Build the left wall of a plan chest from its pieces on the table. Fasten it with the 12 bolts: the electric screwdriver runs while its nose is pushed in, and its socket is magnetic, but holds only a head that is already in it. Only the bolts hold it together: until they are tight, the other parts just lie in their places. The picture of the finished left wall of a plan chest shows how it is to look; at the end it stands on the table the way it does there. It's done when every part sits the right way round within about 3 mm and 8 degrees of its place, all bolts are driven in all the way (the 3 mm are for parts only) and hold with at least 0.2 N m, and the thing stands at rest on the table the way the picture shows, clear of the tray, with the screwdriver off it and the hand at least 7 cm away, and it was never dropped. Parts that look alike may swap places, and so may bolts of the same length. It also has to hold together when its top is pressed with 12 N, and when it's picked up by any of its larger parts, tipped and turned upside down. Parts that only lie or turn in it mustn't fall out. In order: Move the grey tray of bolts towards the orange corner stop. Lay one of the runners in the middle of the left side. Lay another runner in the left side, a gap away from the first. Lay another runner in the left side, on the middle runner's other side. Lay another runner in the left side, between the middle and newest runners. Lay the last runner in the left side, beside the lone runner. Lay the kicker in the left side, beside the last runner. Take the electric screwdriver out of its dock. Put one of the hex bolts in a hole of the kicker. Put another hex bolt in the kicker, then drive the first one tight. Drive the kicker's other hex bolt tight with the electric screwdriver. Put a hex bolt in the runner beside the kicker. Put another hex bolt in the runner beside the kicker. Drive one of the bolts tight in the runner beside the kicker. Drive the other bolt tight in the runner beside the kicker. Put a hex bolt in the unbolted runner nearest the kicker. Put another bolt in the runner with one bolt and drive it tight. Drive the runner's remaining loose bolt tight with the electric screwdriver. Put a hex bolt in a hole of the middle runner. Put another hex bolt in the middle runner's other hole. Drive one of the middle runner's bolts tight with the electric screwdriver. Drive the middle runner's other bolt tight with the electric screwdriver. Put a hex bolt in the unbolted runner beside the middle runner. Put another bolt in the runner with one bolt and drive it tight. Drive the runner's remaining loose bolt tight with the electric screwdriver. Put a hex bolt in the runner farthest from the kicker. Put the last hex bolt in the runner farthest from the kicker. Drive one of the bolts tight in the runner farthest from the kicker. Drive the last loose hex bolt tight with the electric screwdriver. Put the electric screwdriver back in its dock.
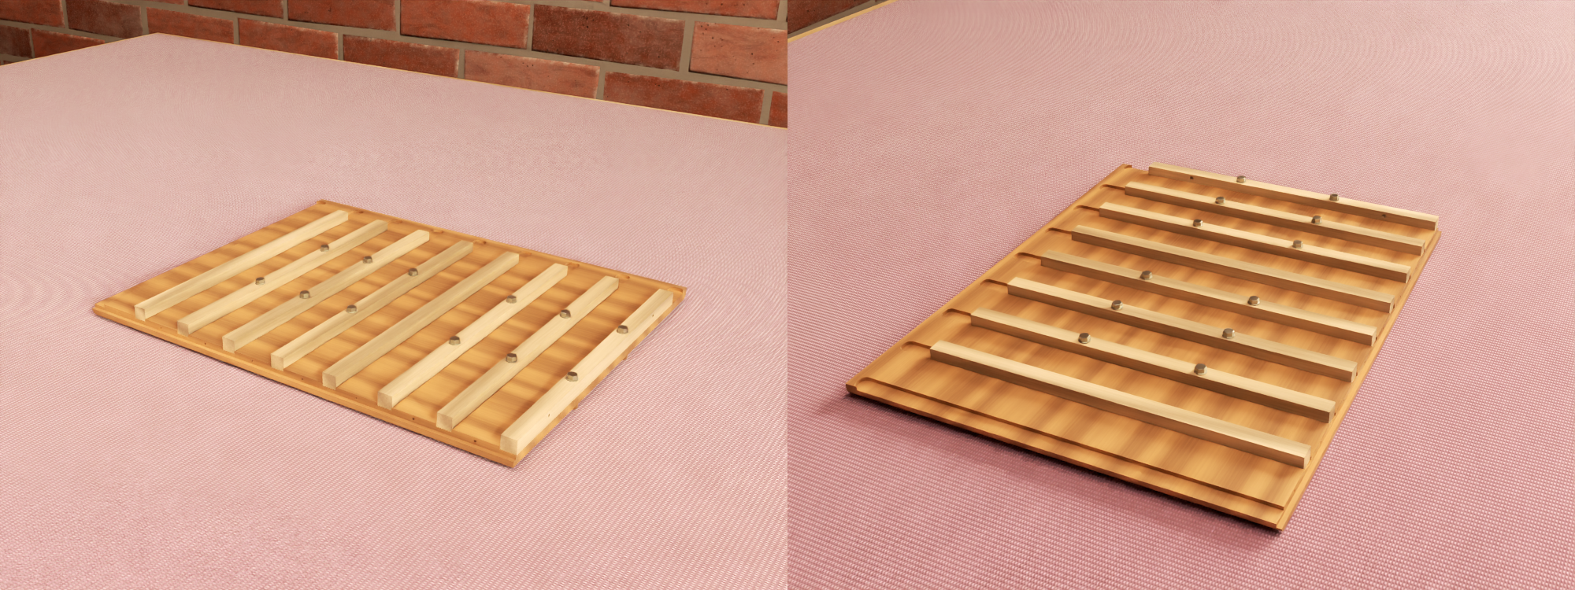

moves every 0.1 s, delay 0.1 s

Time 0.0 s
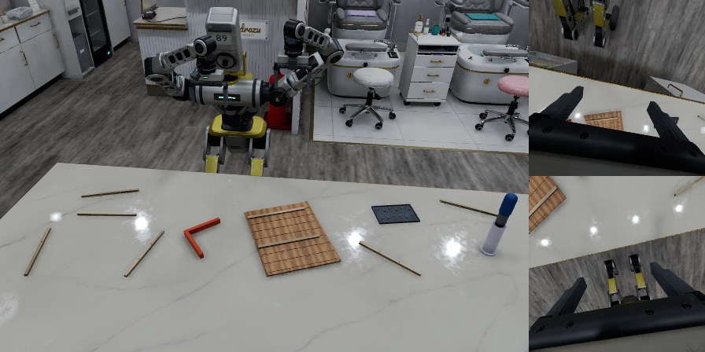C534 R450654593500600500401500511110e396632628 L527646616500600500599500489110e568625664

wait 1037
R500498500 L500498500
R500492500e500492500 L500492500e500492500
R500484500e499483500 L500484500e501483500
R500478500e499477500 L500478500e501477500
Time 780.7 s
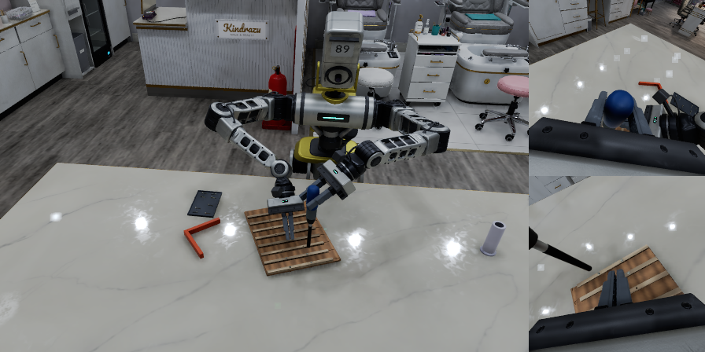C534 R520711478511572432402519504012e462649560 L529669469421553468463500593034e633649526

R478480512506528485500
R478483513505528485500
R478481512504528486500
R478481512503528487500
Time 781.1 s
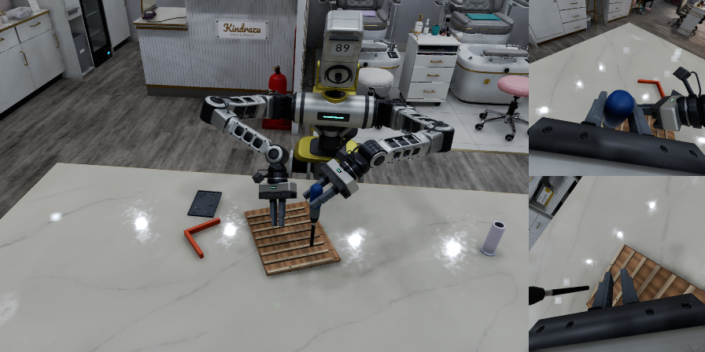C534 R509701484499577436423540549014e457645567 L531669470421553469464500593034e635649526

R479483512503528487500e495492511
R479484512502529487500
R478485513501529488500
R479486514500529488500
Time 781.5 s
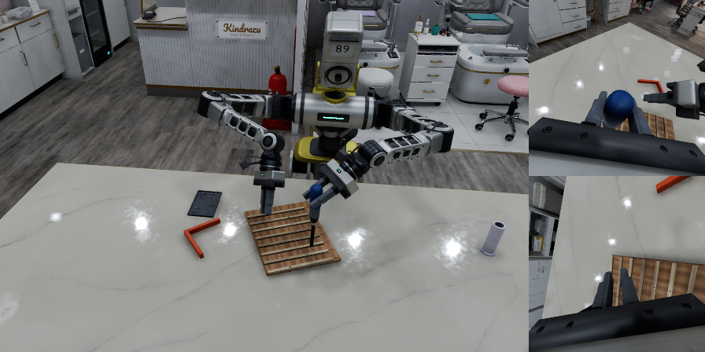C534 R500694490488581442460549577014e454642572 L531669470421553469464500593034e635649526

R480489513499529489500
R480491512498530490500
R479493513497530490500
R479494514496530490500e495497509
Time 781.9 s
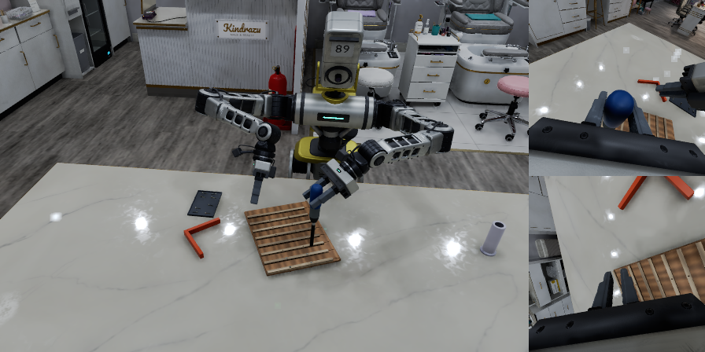C534 R491689495477582448506554584014e452642575 L531669470421553469464500593034e635649526

R479495514496530490500
R479497514495530491500
R479500514495530492500
R479501514494530492500
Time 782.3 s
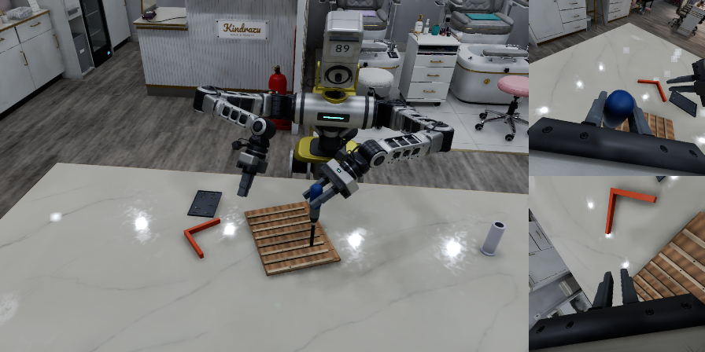C534 R481687502467583455549556567014e449642579 L531669470421553469464500593034e635649526

R480503514493530493500
R480505514492530494500
R480507515491530494500e495503508
R479509515490530495500
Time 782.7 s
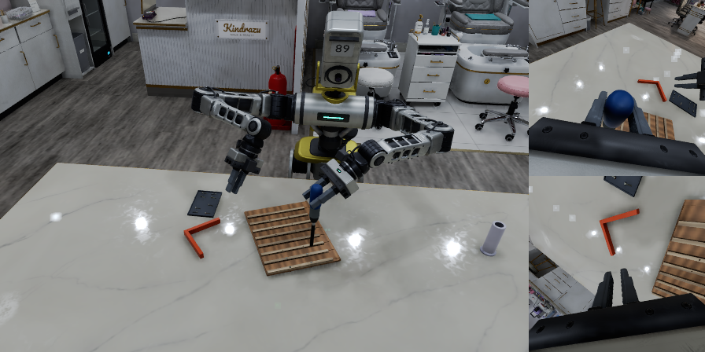C534 R472689508457582463578554531014e447644582 L531669470421553469464500593034e635649526

R480511514490530496500
R481513514490530496500
R480514515488529497500
R480514515487529497500
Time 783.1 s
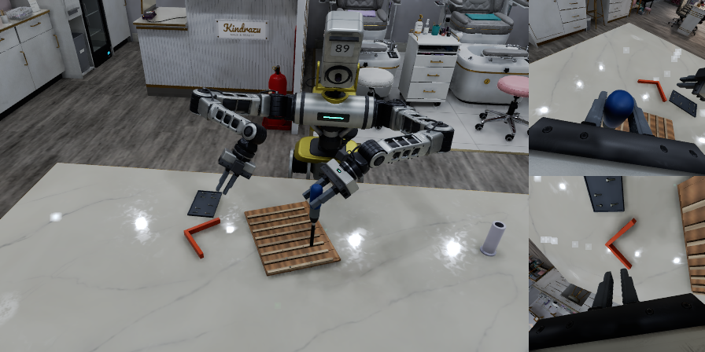C534 R464694514448580471585550485014e445648585 L531669470421553469464500593034e635649526

R480515515487529498500
R480517515487529499500e496507506
R481519515486528499500
R482520514485528500500
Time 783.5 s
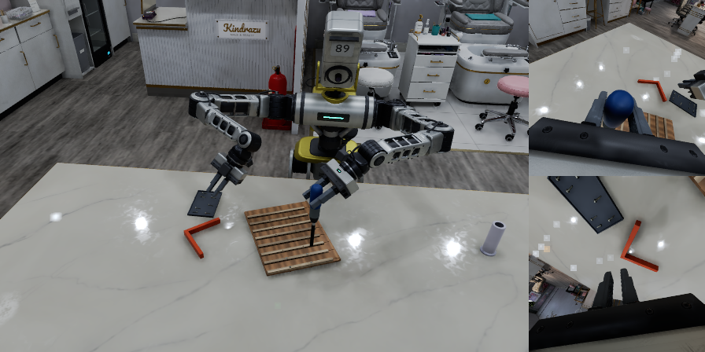C534 R455701520439577480570540441014e443652588 L531669470421553469464500593034e635649526

R482522515485528501500
R481522516484528502500
R481522516483527502500
R482522515484525502500
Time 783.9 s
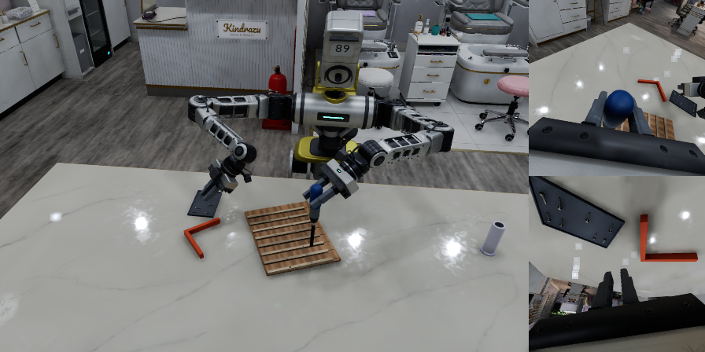C534 R446711527432572489537522410014e441657590 L531669470421553469464500593034e635649526

R484523513486522502500
R487522510489518502500
R491521507491513502500
R494519505494508502500e501503496
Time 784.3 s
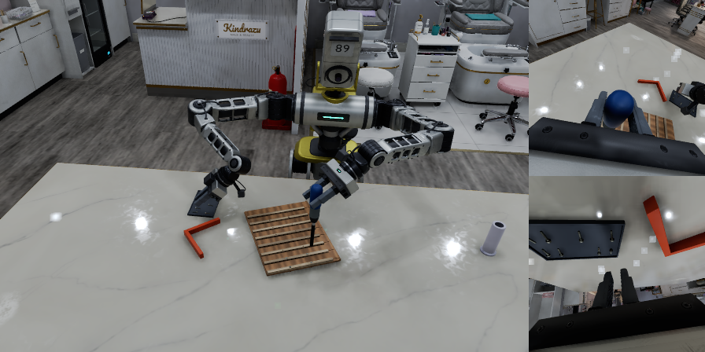C534 R440720532428569497507504400014e441662590 L531669470421553469464500593034e635649526

R497515503
R499510501499501500500
R499506500
hold
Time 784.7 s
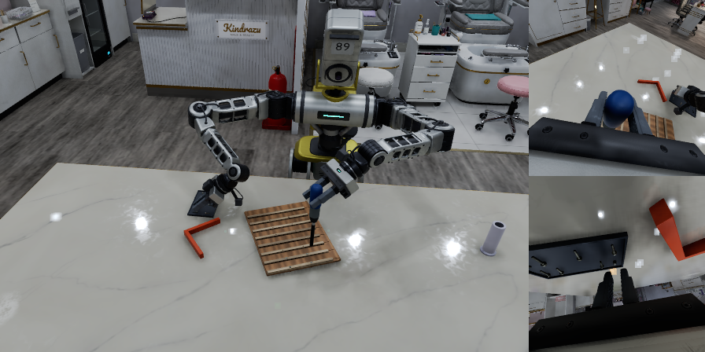C534 R438726533426568498502500400014e441662589 L531669470421553469464500593034e635648526

hold
hold
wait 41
R500502501500501500500
R501505501
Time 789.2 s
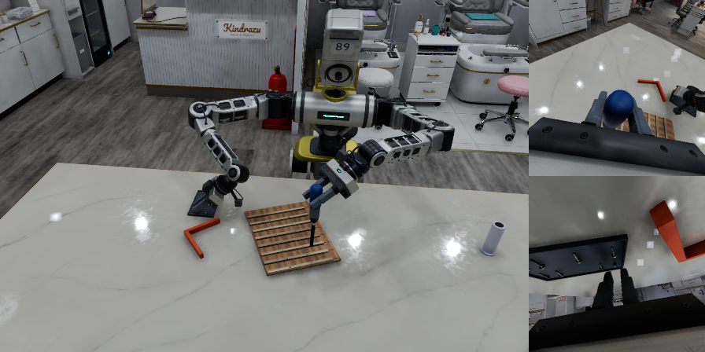C534 R438726533427568498502500400014e441662589 L531669470421553469464500593034e635648526

R501507501501501500500
R501506500
R500504501
R500502503500500500495
